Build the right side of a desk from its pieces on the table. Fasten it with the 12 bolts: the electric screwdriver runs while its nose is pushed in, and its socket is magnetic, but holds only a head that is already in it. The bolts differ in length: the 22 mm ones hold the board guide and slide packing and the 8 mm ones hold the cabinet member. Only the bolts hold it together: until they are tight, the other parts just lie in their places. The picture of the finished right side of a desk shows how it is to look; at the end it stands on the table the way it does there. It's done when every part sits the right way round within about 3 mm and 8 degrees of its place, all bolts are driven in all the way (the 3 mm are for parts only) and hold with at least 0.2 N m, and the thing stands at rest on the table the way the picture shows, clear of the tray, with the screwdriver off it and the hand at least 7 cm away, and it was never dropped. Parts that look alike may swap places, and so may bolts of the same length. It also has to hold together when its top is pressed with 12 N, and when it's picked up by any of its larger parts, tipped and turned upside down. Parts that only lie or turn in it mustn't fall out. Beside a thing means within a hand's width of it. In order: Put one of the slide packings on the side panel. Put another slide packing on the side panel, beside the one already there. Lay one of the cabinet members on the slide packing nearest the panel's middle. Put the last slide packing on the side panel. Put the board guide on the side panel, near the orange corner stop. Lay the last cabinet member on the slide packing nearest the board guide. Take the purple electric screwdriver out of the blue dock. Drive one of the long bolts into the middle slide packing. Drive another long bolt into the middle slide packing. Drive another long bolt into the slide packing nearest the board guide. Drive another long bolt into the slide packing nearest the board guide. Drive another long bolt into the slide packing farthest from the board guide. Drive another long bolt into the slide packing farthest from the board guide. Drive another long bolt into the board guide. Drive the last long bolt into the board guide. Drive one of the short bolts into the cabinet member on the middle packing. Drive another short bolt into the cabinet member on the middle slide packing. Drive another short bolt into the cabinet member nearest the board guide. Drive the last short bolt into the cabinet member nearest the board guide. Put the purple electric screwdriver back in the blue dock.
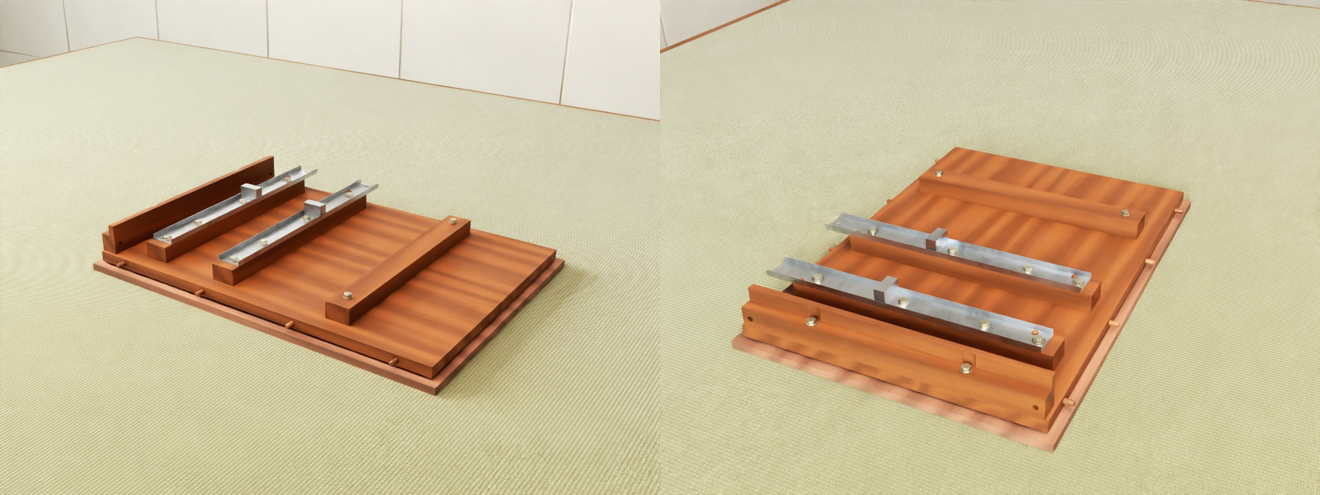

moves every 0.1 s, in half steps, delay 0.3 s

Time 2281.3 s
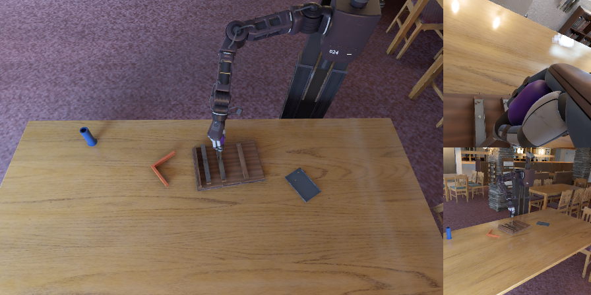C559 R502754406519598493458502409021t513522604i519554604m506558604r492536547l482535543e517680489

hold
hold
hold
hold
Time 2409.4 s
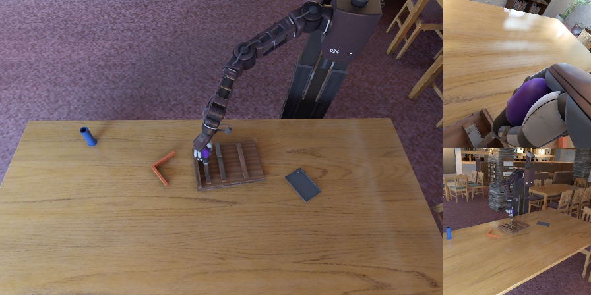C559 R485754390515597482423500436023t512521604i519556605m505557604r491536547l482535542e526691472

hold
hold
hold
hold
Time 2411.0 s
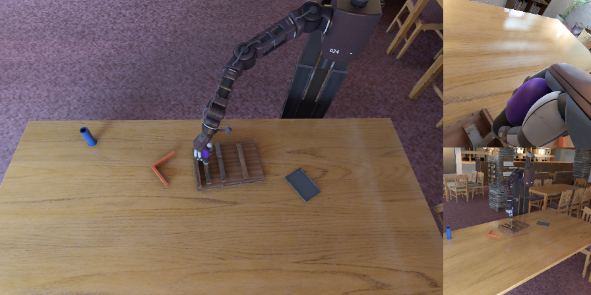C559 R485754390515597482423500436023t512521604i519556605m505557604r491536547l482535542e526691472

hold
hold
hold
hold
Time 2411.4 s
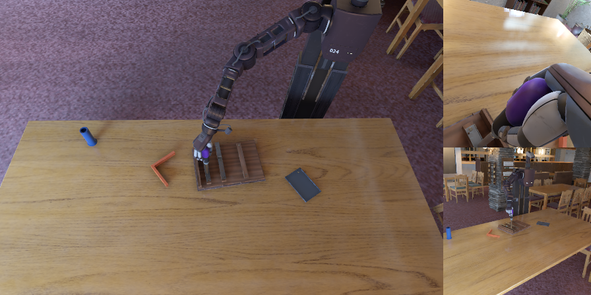C559 R485754390515597482423500436023t512521604i519556605m505557604r491536547l482535542e526691472

hold
hold
hold
hold
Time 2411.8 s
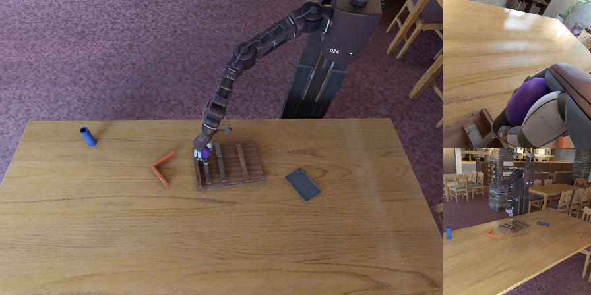C559 R485754390515597482423500436023t512521604i519556605m505557604r491536547l482535542e526691472

hold
hold
hold
hold
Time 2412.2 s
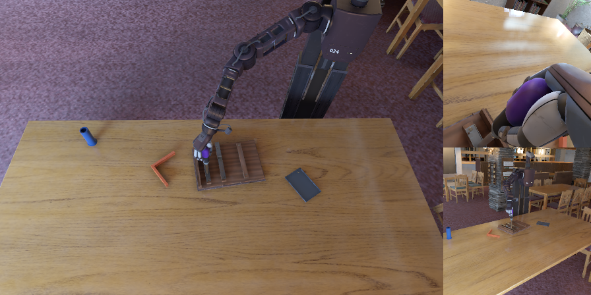C559 R485754390515597482423500436023t512521604i519556605m505557604r491536547l482535542e526691472

hold
hold
R504498502504500504500
R504496500510500510500
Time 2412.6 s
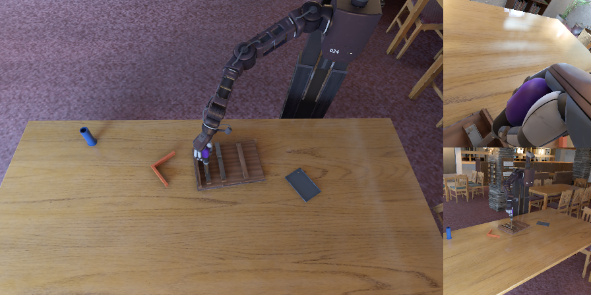C559 R485754390515597482423500436023t512521604i519556605m505557604r491536547l482535542e526691472

R506496500514500514500
R506496500514500514500
hold
R502496502500500502500
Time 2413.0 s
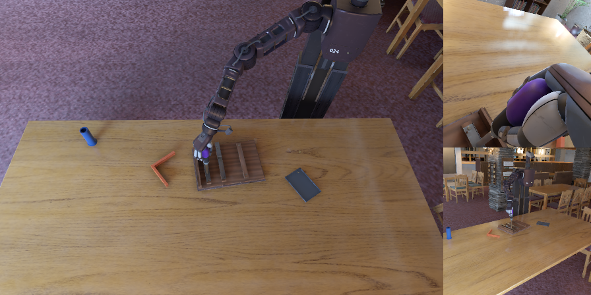C559 R485754390512598486423500436023t512521604i519556605m505557604r491536547l482535542e527691470

hold
Rt501516496
R504496502500500500500
hold
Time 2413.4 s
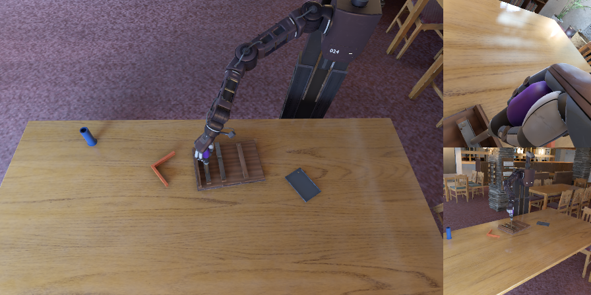C559 R486754390508599490423499436023t513521604i519556605m505557604r491536547l482535542e527690470

hold
hold
hold
hold
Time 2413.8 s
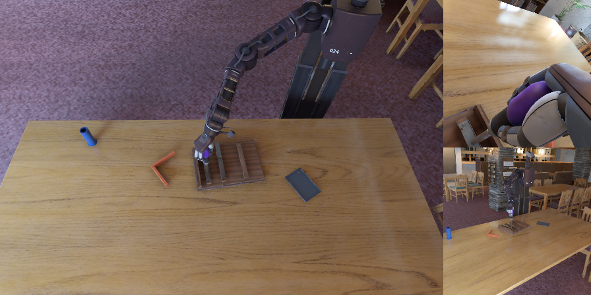C559 R486754390508599490423499436023t513521604i519556605m505557604r491536547l482535542e527690470

hold
hold
Rt500516496
hold
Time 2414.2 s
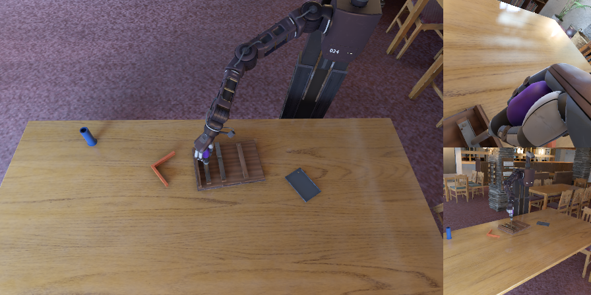C559 R486754390508599490423499436023t513521604i519556605m505557604r491536547l482535542e527690470

hold
hold
R502498502
hold
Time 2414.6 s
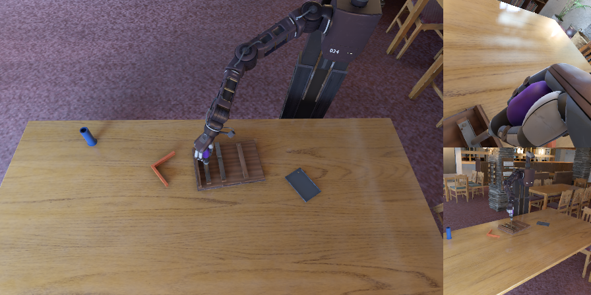C559 R486754390508599490423499436023t513521605i519556605m505557604r491536547l482535542e527690470

hold
hold
hold
hold
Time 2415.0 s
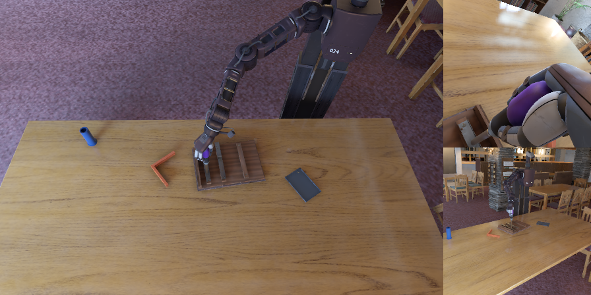C559 R486754390508599489423499436023t513521605i519556605m505557604r491536547l482535542e527690470

hold
hold
hold
hold
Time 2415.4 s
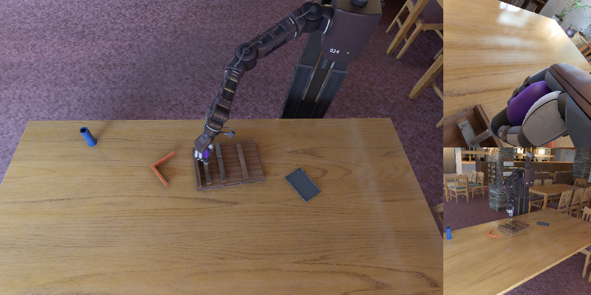C559 R486754390508599490423499436023t513521605i519556605m505557604r491536547l482535542e527690470

hold
hold
hold
hold
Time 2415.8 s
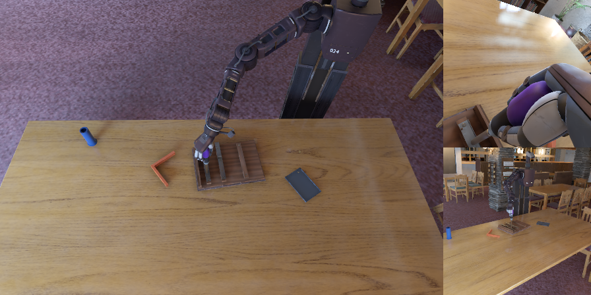C559 R486754390508599490423499436023t513521605i519556605m505557604r491536547l482535542e527690470

hold
hold
hold
hold
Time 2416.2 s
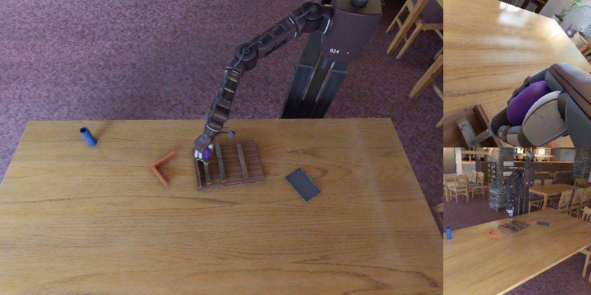C559 R486754390508599490423499436023t513521605i519556605m505557604r491536547l482535542e527690470

hold
hold
hold
hold
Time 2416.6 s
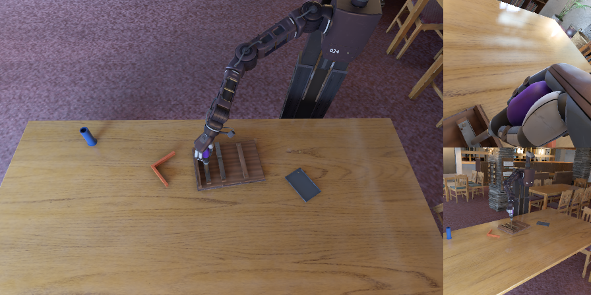C559 R486754390508599490423499436023t513521605i519556605m505557604r491536547l482535542e527690470

hold
hold
hold
hold
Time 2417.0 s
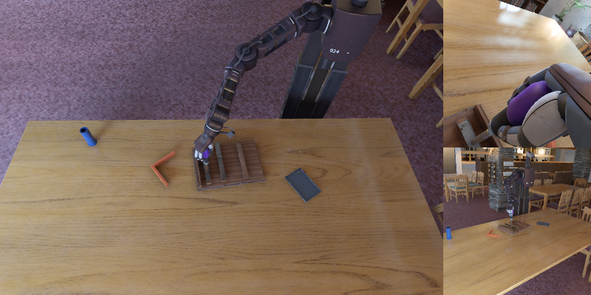C559 R486754390508599490423499436023t513521605i519556605m505557604r491536547l482535542e527690470

hold
hold
Ri499495499
Rt499516496
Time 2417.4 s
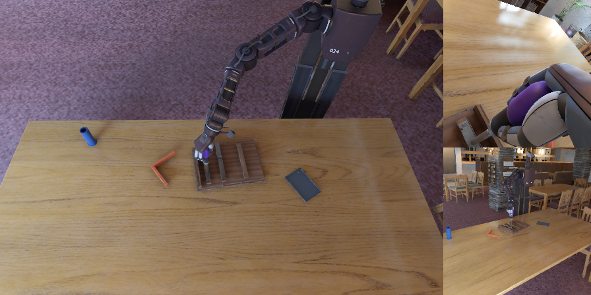C559 R486754390508599490423499436023t513521605i519556605m505557604r491536547l482535542e527690470

hold
Rm501492496
Rt500516495
R502500502t500515496m500492497
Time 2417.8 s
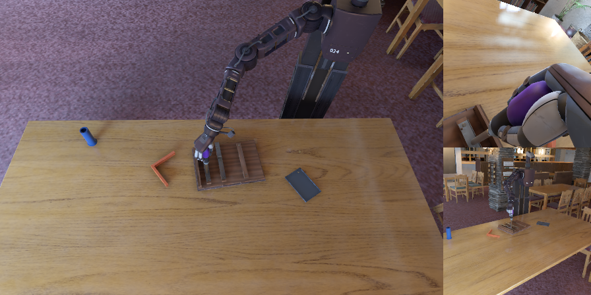C559 R486754390508599490423499436023t512521605i519556605m505557604r491536547l482535542e527690470

R502504502t500507499i500497500m499496499
Rt500499500i500501500m499500500
Rt500498500i500502500m500502500
Rt500498500i500502500m500502500
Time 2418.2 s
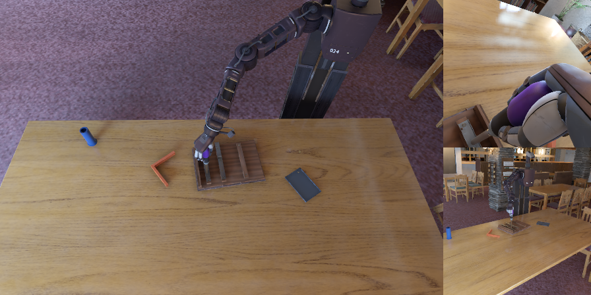C559 R486754390508599489423499436023t512521605i519556605m506558604r491536547l482535542e527691470

hold
hold
Rt500497500i500503500m500501500
hold
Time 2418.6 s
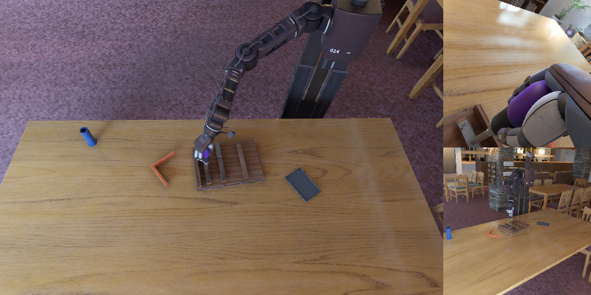C559 R485754391508599489423499436028t512518605i519558605m505559604r491536547l482535542e527691469

Rm500501500
Rt500500499i499500500
R504500500498500498500t500499500i500501500m500502500r500500503l500499501
Rr500499503l500498504
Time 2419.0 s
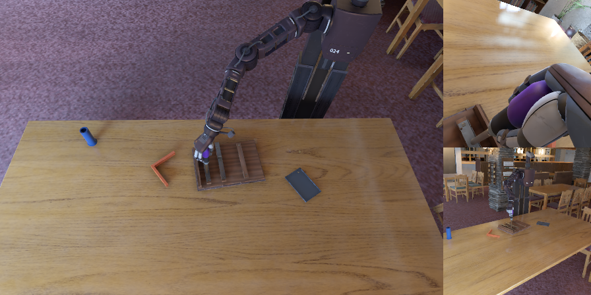C559 R485754391508599489423499436032t512516605i519561605m505560605r491536547l482535542e527691469

R504500500496500496500i501502500r500498506l500499503
Rt501500500m500501501r500500504l500499505
Rr500500503
R504500502498500498500r500500502l501500503
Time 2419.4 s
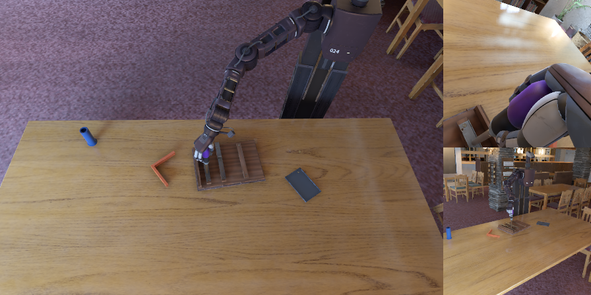C559 R486754390509599488423499436035t512515605i519562605m505562605r492534550l482533545e527691470

Rt500502500r500499503l501500502
Rt500507499i500498500m500497499r500499502l500500501
Rt501513497i500494499m500494498r500500499l500500498
Rt501518495i499491498m500491497r500500498
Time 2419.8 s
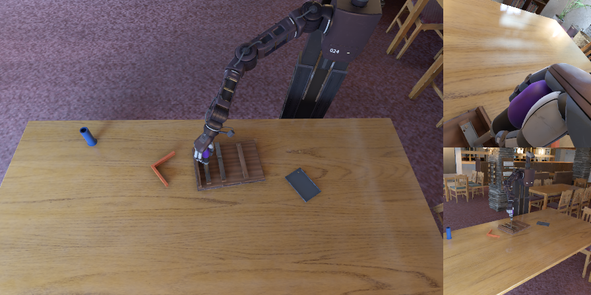C559 R486754390510599487423499436035t513515605i520563605m505563605r492534554l482533549e527691470

Rt501510498i500495499m500496499r500500498
R502500500t501514497i500496500m500494499r500500498l501501498
Rr500500498
R502500500500500502500t500516496i499494499m500492498r500500498l500500498
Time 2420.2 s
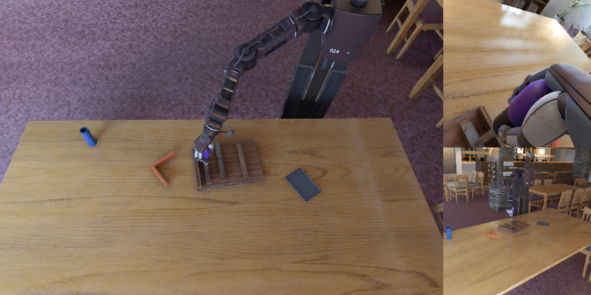C559 R486754390511599487423500436023t513522603i519557604m505559604r492534553l482533548e527691470

Rt500517495m500491498r500500498l500500498
Rr500500498
Rr500500498l500500498
Rr500501498l500501498
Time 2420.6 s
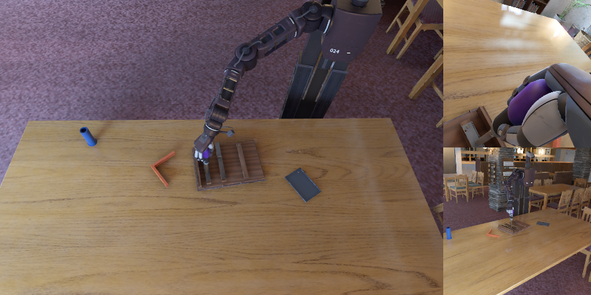C559 R486754390510599487423500436022t514522604i519556605m505558605r492534551l482533545e527691470

hold
Rr500501499
Rt499517495r500501499
Rl500501500
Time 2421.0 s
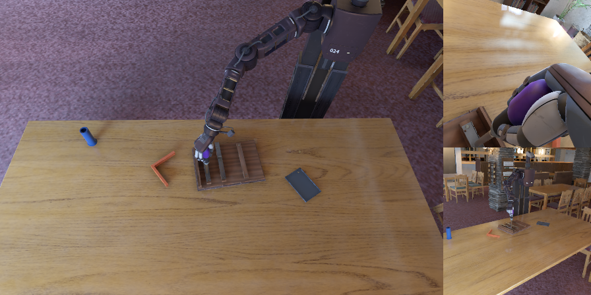C559 R486754390510599487423499436022t514522604i519556605m505558605r492534548l482534543e527691470

Ri500495499r500501499
hold
hold
hold
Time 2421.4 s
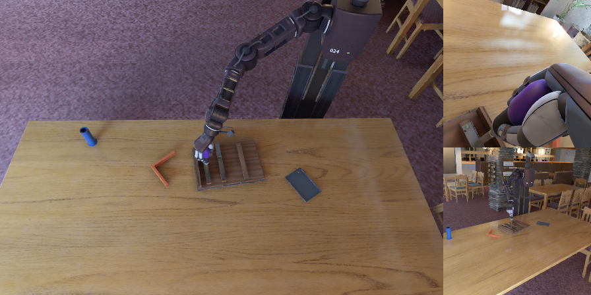C559 R486754390510599487423499436022t513522604i519556605m505558605r492535547l482535543e527691470

hold
hold
hold
hold
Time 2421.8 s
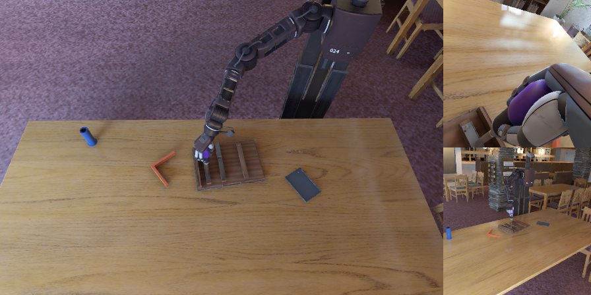C559 R486754390510599487423499436022t513522604i520555605m505558605r492536547l482535543e527691470

hold
hold
hold
hold
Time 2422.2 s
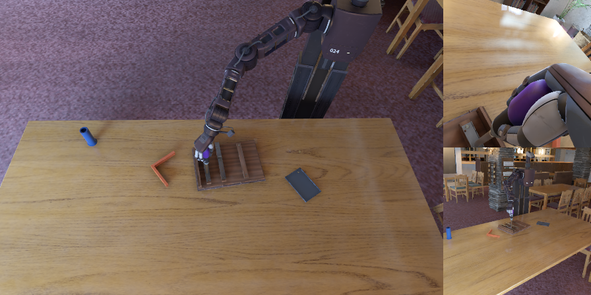C559 R486754390510599487423499436022t513522604i520555605m505558605r492536547l482535543e527691470

hold
hold
hold
hold
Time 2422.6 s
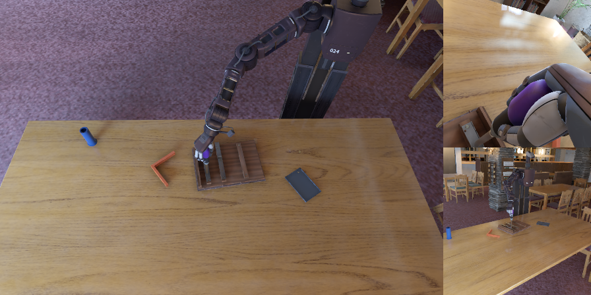C559 R486754390510599487423499436022t513522604i520555605m505558605r492536547l482535543e527691470

hold
hold
hold
hold
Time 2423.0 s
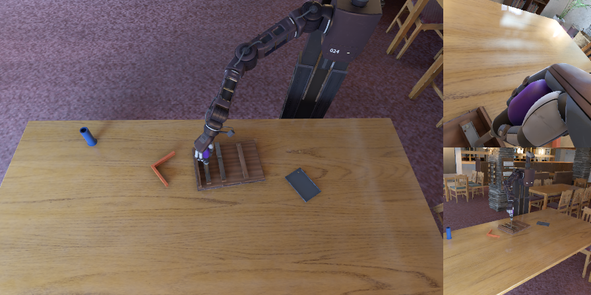C559 R486754390510599487423499436022t513522604i520555605m505558605r492536547l482535543e527691470

hold
hold
hold
Rt500517495
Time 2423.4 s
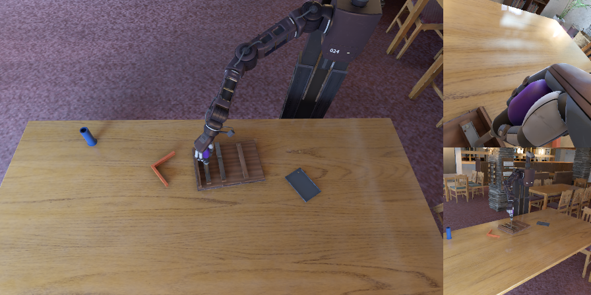C559 R486754390510599487423499436022t513522604i520555605m505558605r492536547l482535543e527691470

hold
hold
hold
hold
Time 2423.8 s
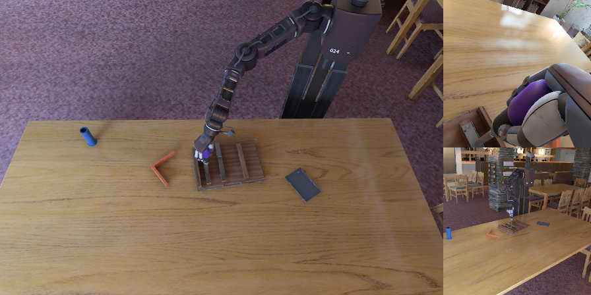C559 R486754390510599487423499436022t513522604i520555605m505558605r492536547l482535543e527691470

hold
hold
hold
hold
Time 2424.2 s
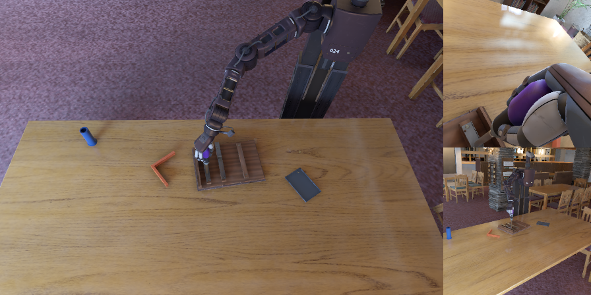C559 R486754390510599487423499436022t513522604i520555605m505558605r492536547l482535543e527691470

Rm500491497
hold
hold
hold
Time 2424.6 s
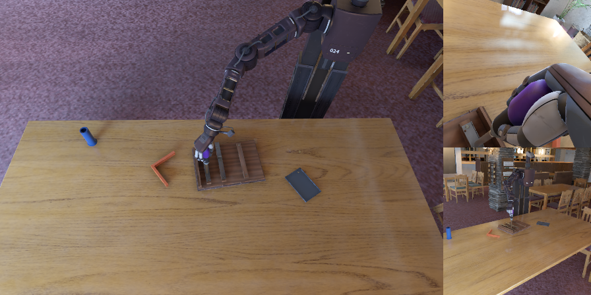C559 R486754390510599487423499436022t513522604i520555605m505558605r492536547l482535543e527691470

hold
Rm499491497
hold
hold
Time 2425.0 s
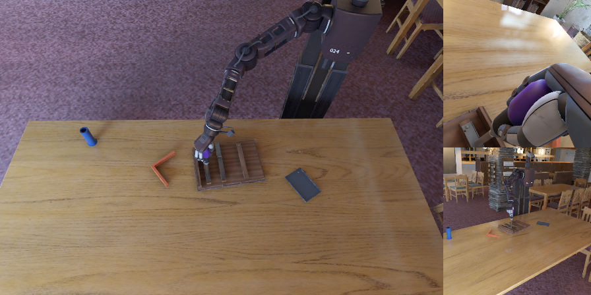C559 R486754390510599487423499436022t513522604i520555605m506558605r492536547l482535543e527691470

hold
hold
hold
hold
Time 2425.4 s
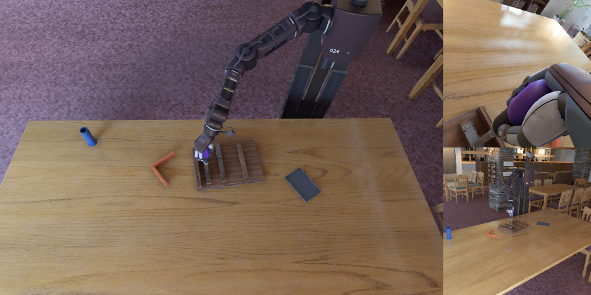C559 R486754390510599487423499436022t513522604i520555605m505558605r492536547l482535543e527691470

hold
hold
hold
hold
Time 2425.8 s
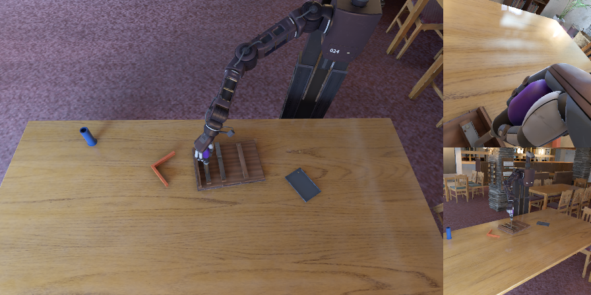C559 R486754390510599487423499436022t513522604i520555605m505558605r492536547l482535543e527691470

hold
hold
hold
hold
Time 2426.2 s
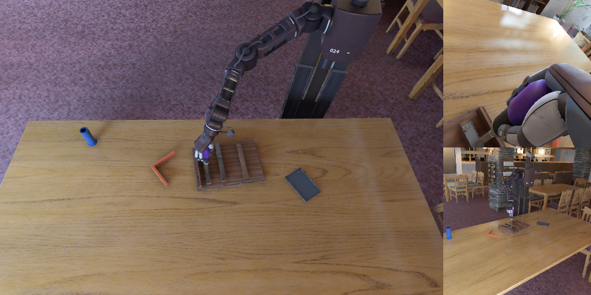C559 R486754390510599487423499436022t513522604i520555605m505558605r492536547l482535543e527691470

hold
hold
hold
hold
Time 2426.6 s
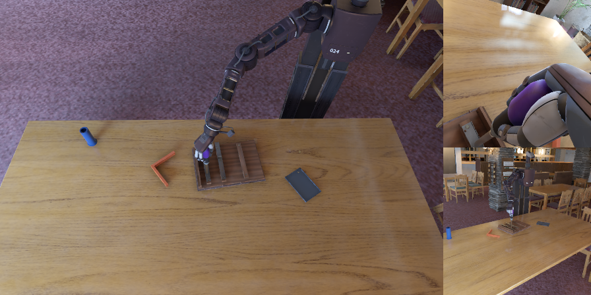C559 R486754390510599487423499436022t513522604i520555605m505558605r492536547l482535543e527691470

hold
hold
hold
hold
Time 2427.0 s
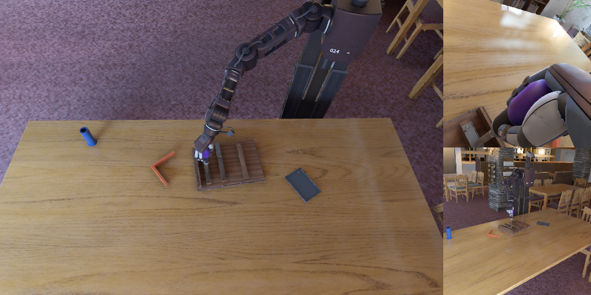C559 R486754390510599487423499436022t513522604i520555605m505558605r492536547l482535543e527691470

hold
hold
hold
R502504502t501523492i499492498m500488495
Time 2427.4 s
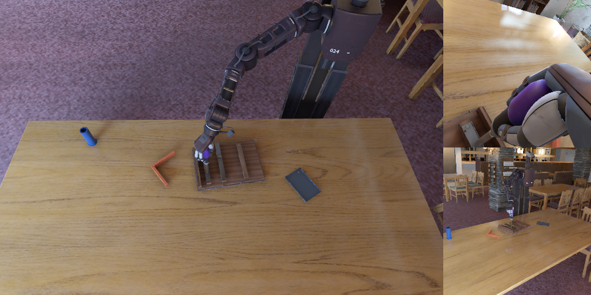C559 R486754390510599487423499436022t513522604i520555605m505558605r492536547l482535543e527691470

R502508502t502528489i498490497m500486494
R502512502t502529489i498489497m499485494
R502514502m499485494
R500518502500502500500
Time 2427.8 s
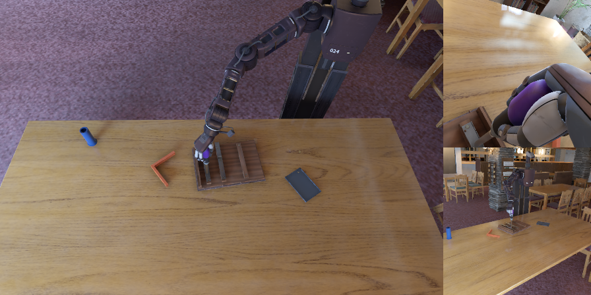C559 R486754390510599487423499436021t513522604i520555605m505557605r492536547l482535543e527691470

R500520502t501529488i499489496
R502522502
R502524502
R500524500t502529488i498489496m500486495
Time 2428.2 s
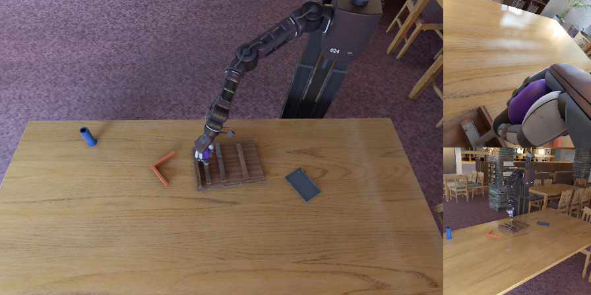C559 R486755390510598486422499437021t514523604i519555605m505557604r492536547l482535543e528692469

hold
hold
R502524498
R502524498504502500500
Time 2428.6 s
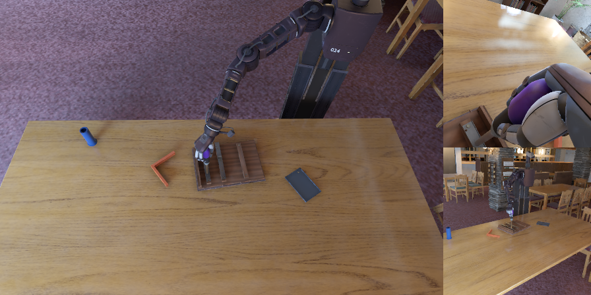C559 R486756391510598485422499437021t516523604i519555604m505557604r492536547l482535543e528692469

hold
R502524498
hold
hold
